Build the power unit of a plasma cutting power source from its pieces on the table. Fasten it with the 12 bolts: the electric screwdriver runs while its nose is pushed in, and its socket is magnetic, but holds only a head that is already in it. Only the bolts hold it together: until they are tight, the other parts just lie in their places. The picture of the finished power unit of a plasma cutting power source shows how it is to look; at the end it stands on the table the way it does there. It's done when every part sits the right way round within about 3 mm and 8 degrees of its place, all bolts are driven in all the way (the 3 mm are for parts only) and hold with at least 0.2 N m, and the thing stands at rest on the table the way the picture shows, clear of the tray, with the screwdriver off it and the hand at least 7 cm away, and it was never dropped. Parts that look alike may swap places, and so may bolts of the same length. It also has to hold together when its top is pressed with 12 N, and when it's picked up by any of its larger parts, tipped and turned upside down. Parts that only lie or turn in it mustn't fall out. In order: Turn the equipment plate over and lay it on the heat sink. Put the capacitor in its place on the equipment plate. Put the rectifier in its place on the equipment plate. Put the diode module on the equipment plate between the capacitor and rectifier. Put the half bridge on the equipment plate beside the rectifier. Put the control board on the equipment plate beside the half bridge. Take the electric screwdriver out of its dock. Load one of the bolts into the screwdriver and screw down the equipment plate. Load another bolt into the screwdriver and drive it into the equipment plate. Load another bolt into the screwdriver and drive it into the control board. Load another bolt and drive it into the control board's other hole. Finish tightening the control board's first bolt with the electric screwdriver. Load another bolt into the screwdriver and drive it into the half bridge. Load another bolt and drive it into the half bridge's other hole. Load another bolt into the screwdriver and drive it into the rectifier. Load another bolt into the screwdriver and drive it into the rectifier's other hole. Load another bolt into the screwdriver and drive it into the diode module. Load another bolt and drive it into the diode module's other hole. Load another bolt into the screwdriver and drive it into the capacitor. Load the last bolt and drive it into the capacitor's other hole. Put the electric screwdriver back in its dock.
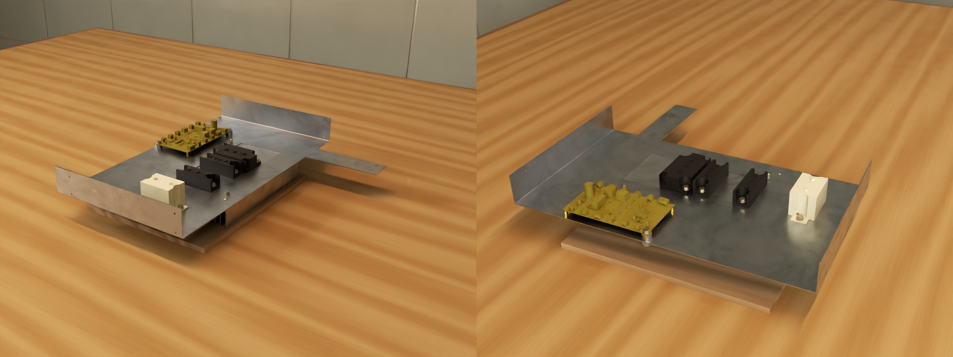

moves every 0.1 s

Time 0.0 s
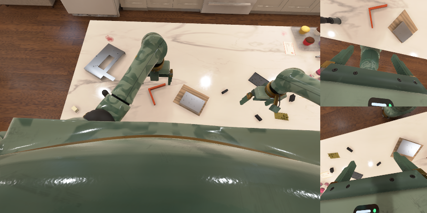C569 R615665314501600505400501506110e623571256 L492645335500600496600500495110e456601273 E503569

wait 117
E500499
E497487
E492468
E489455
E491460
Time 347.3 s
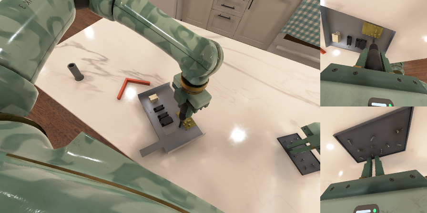C558 R628645289462592495513501401009e608582230 L519606314496600498551501414034e458528336 E528558

R499504500 L500503500
R499503500
R499503500
hold
R500501500 L499502500
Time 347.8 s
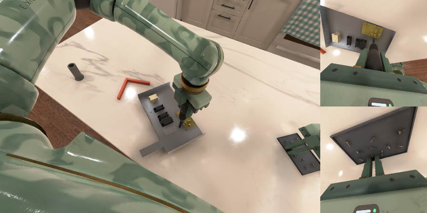C558 R628647290461592495513501401009e607582230 L519606314495600498551501414034e458528336 E528558

R500500500500500500490
L499503500
hold
R501500500
hold
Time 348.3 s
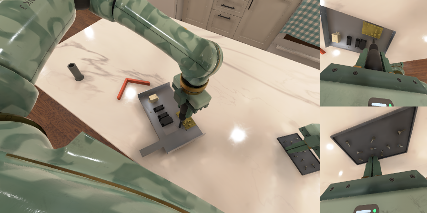C558 R628647290461592495513501401001e607582230 L519606314496600498551501414034e458528336 E528558

R503499501
R505499501 L500503500
R504499501
R503500500500500500515
R502499500500500500507
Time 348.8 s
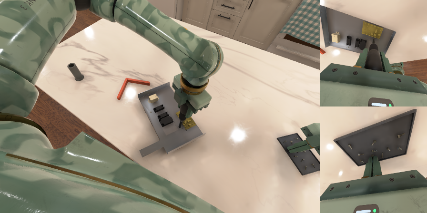C558 R630647290461592495513500401010e607581232 L519606314495600498551501414034e458528336 E528558

hold
hold
R499498500
R500497500501500497500 L499503500
R500496499501500493500
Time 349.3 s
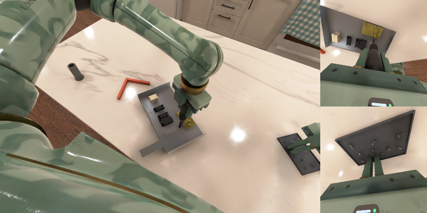C558 R630647290463593496513501401007e608581231 L519607314495600498551501414034e458528336 E528558

R500496499502500488500
R500497500502500485500
R500498500502500487500
R500498500502500491500
R500499500501500495500
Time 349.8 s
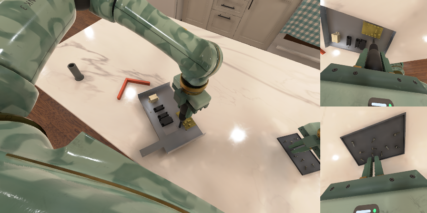C558 R630645290485599499513501401007e609585221 L519607314496600498551501414034e458528336 E528558

hold
hold
hold
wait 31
L500502500
L500500500
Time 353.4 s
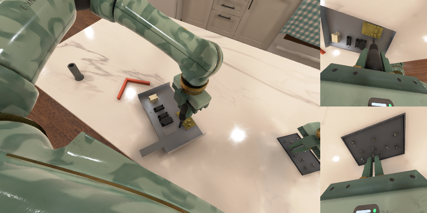C558 R630645290486599499513501401007e609585221 L519606314495600498551501414034e458528336 E528558

L500497500
L500491499
L503484499500502500500
L510475498500505500500
R500499499 L519471496500509500500
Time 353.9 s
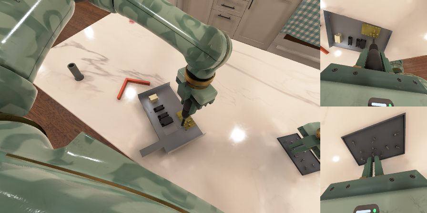C558 R630644290486599499513501401007e609585221 L522599313495600498546501411034e459524335 E528558

L531468495500514500500
L539470493499518500500
L544471493500520499500
L546473493500521499500
L546476493500522499500
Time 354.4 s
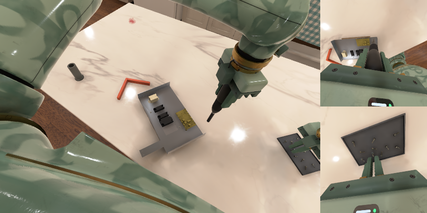C558 R630644290486599499513501401007e609585221 L546583310494600499512500401034e476518329 E528558

L545480493500521499500
L542485493500520499500
L535489493500517499500
L524493495501511499500
L513496497501506499500
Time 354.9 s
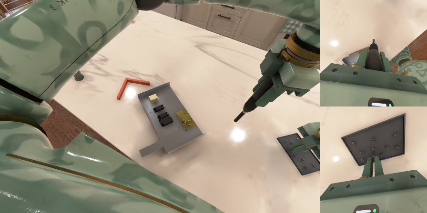C558 R630645290486599499513501401007e609585221 L565577306495600501481500402034e493520319 E528558

L505498499500503499500
hold
hold
hold
hold
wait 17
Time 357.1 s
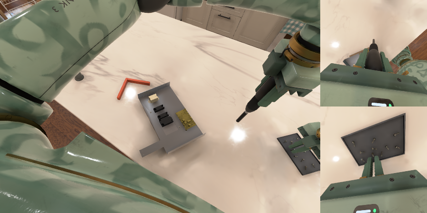C558 R630645290486599499513501401007e609585221 L566577306495600500480499402034e494521318 E528558

R499500499500501500500
R499501499
R500502499500502500500
R500503500
R500504500500501500500
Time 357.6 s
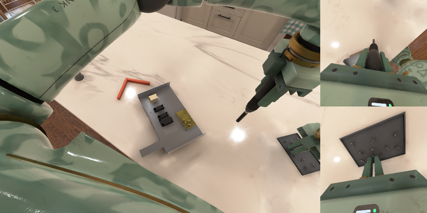C558 R630646290486599499511501401007e608585221 L566577306495600500480499402034e494521318 E528558

R499504500
R499504500
R499503500
R499501499
hold
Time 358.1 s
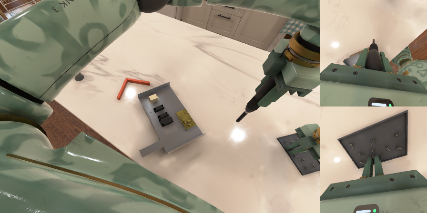C558 R630648290486599500510501401007e608586221 L566577306495600500480499402034e494521318 E528558

R500500499
R500500500500500500493
hold
hold
hold
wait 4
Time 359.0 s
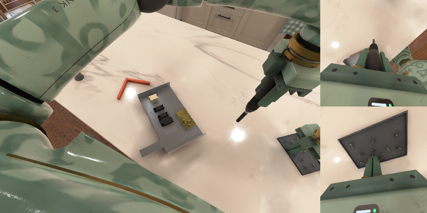C558 R630648290486599499510501401001e608586221 L566577306495600500480499402034e494521318 E528558

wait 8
R499499499
R499496499
R498490500500503500500
R496484501501507501500
R492482502502516504500
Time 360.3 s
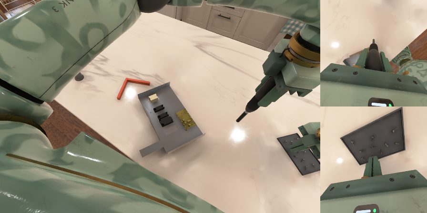C558 R629643290485599502502502400001e609585220 L566577306495600500480499402034e494521318 E528558

R485483503503527507500
R479485504504536509500
R475487504503541511500e498507482
R473488504502543514500
R473488506502544516500
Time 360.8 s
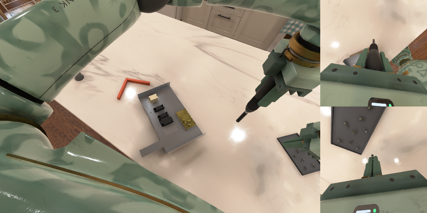C558 R618636291475594523435501424001e609587212 L566577306495600500480499402034e494521318 E528558

R474488507501544518500
R475489506499543520500
R475490506498541522500e493508486
R476491506497541524500
R475491505496540526500
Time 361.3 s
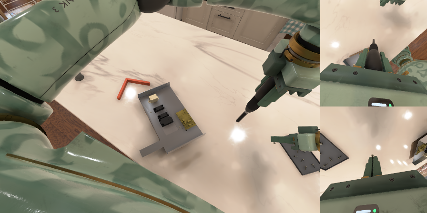C558 R604631293466583545406465494001e606591203 L566577306495600500480499402034e494521318 E528558

R475491505495537527500
R475491505493536528500e489510487
R475491504492535530500
R475492504492533531500
R475493504492532532500
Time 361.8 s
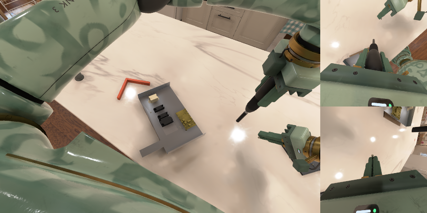C558 R589627295459569560454428552001e601596196 L566577306495600500480499402034e494521318 E528558

R475494505490530534500e482513489
R474494505489529536500
R475494505489526536500
R475495504489524537500
R475496503488523539500
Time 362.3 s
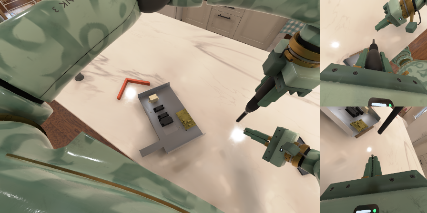C558 R573624298450549572545444569001e589603190 L566577306495600500480499402034e494521318 E528558

R476496503487520540500e476512493
R477496503487518540500
R479497503488515537500
R483498502490511531500 L500500500
R488499501494507520500 L500502499
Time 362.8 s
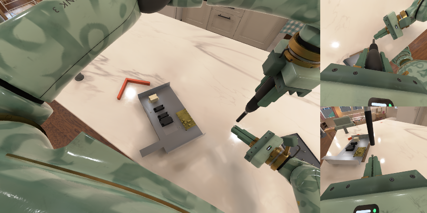C558 R564621300444531577580495560001e580607188 L566577306495600500480499402034e495521318 E528558

R494499500497504511500 L500506499
R497499499 L499509499
L499509499
L499505500
R500500500 L499502500
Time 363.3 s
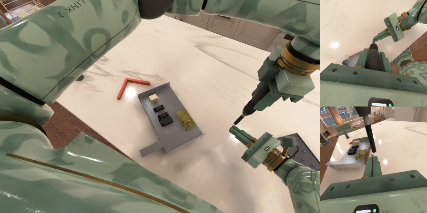C558 R562621300444528578581501558001e578608187 L566582306495600500480499402034e495524319 E528558

hold
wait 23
L499499499
L499500497
L498500496
L497501496
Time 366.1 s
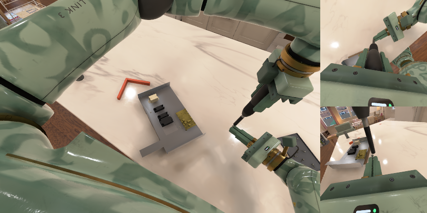C558 R562621300444528578581501558001e578608187 L565582305495600500480500402034e494524319 E528558

L497501497
L499501498
L500501499
hold
L499500500
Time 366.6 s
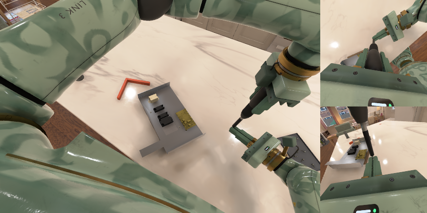C558 R562621300444528578581501558001e578608187 L565584304495600500480499402034e494524319 E528558

L499500500
hold
hold
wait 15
L500499499500499500500
L500499499500491500500
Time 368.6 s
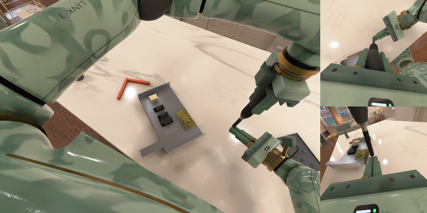C558 R562622300444529578581501558001e579608187 L565584304495600500482500402034e494524319 E528558

L499499499500481500500
L499499500500477500500
L499499500500477500500
L499499500500476500500
L499499499500476500500
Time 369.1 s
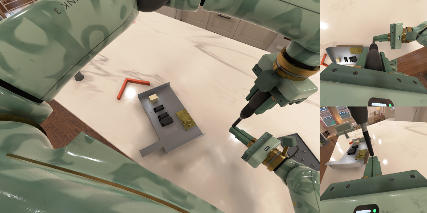C558 R562621300444529578581501558001e578608187 L563584305496600498526499403034e494521318 E528558

L499498499500476500500
L499498499500476500500
R500499499 L500498499500476500500
L500498499500476500500
L499499499500477500500
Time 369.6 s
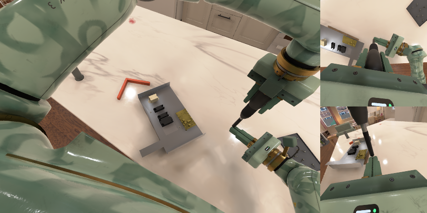C558 R563621300444528578581501558001e579608187 L562584304497600497566499425034e494516317 E528558

L499499499500477500500
L499499500500476500500
L499498499500476500500
L499498499500476500500
L499498499500477500500
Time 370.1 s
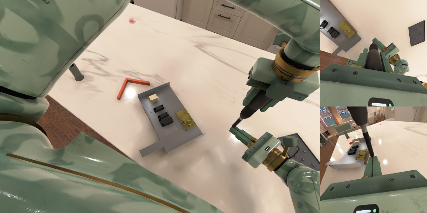C558 R563621300444528578581501558001e579608187 L561584303499600496592499462034e494512315 E528558

L500498499500486500500
L500499500
L499499500500499500500
hold
hold
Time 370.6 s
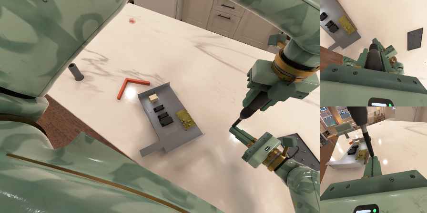C558 R563621300444529578581501558001e579608187 L561584303500600496595499470034e494510315 E528558

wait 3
L500499499500500501500
hold
hold
L499498500
hold
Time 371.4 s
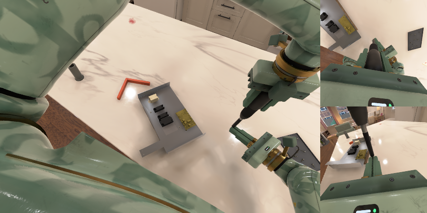C558 R563621300444529578581501558001e579608187 L561584303499600496595500470034e495510314 E528558

hold
hold
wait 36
R499500500500500500514
R499500500500500500508
hold
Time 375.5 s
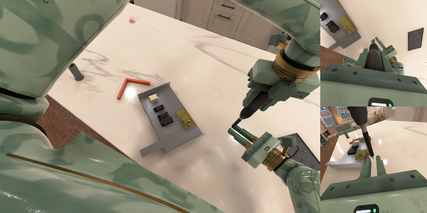C558 R562621300444528578581501558015e579608187 L561584303499600496595500470034e495511314 E528558

L500497499
L499494499
R501499499 L495491500500503500500
R502499497 L489489502500506500500
R504498494501500497500 L478492504500512500500
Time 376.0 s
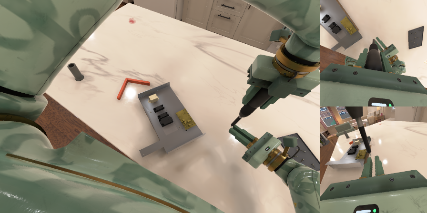C558 R563621299444529578581501558009e579607187 L559581303499600496594500466034e492509315 E528558

R507497492502498494500 L466497506500519500500
R513498493505494485500 L458504507500524500500
R519498496508491474500e515494502 L453510508500528501500
R523500499511487466500 L453516507500528502500
R526502500512484461500 L454520506499526502500
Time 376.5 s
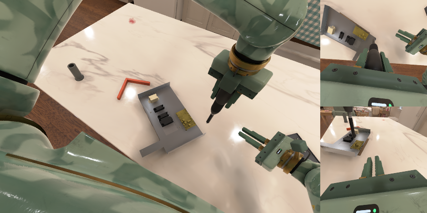C558 R571621296447540575567465566009e586604186 L538585308497600497569500428034e474511328 E528558

R527502500513481460500 L462524505499521501500
R526502500512479461500 L473526503500514501500
R527503501512476462500e519490515 L485524501500508501500
R528504500511474462500 L494520500
R527505500511473464500 L498513500
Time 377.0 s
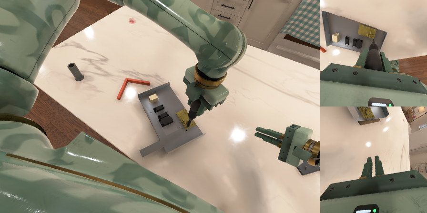C558 R587624296455561565494425566009e597599193 L526598311495600498550500414034e464520334 E528558

R528505500510470465500 L499507499
R527505500509469467500
R527506500508467468500e511490520
R528507500507466469500
R528507501507464471500
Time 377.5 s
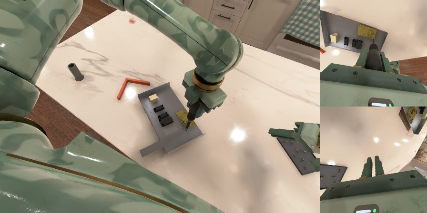C558 R604628297463577552420445525009e605593204 L526600311495600498551501414034e465522334 E528558

R529508501506462472500
R529509502505461474503 L500499500
R528509501503460476503
R528509500502459477496e502492525
R529510500501458479500
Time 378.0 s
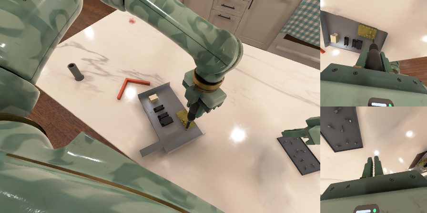C558 R621632298470590533412488453006e608587217 L526600311495600498551501414034e465522334 E528558

R528510500500457481500
R528511500499456483500
R527512500498456486500
R525512500497459488500
R522512500496464489500
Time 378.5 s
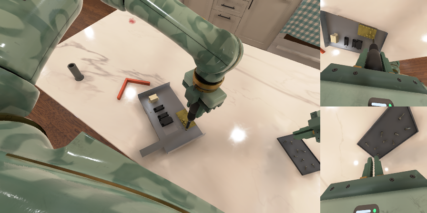C558 R635638300480598509474503404006e608580232 L526600311495600498551501414034e465522334 E528558

R516513500497474492500
R509514501499484496500
R503512500500493498500
R500508500
hold
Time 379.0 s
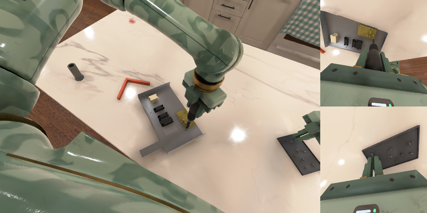C558 R639645301486599500502501400006e606577239 L526600311495600498551500414034e465522334 E528558

hold
hold
hold
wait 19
L500500499
L500501499
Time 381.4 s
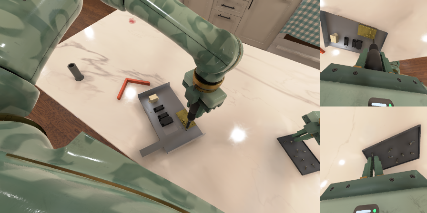C558 R639645301486599501502501400006e606577239 L526600311495600498551500414034e465522334 E528558

L500501500
L499501500
hold
L500500499
L500500499
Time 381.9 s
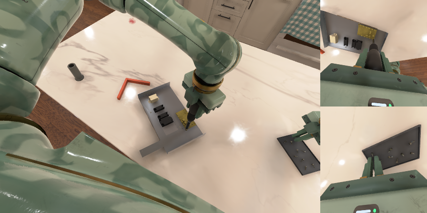C558 R639645301486599501502501400006e606577239 L526602311495600498551500414034e465523334 E528558

L500500499
L499500500
L499501500
hold
L500500499
